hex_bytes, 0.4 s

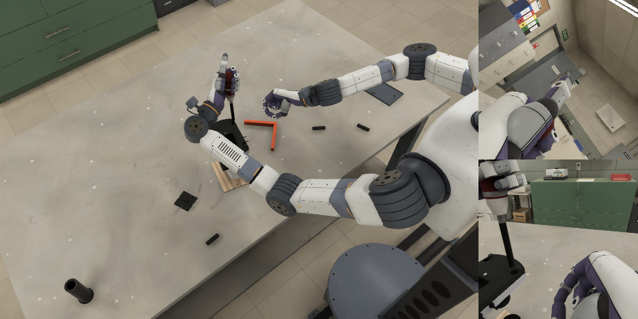R 36 949 849, -60 75 -27, -57 -16 81, 0, tips 18 41 106, 19 52 107, 6 44 68, -10 42 60, -21 40 55. L -24 761 848, 94 -20 26, 30 15 -94, 0, tips 69 -93 79, 22 -38 76, 5 -33 69, -11 -29 62, -29 -42 73. Base. Camera 1165, -5 81 58, 100 6 0

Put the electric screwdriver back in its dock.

800800800800800800FFF80080080080080080080080080080080080080080080081A804802800800800FFF800800800800800800800800800800800800800800800800800800
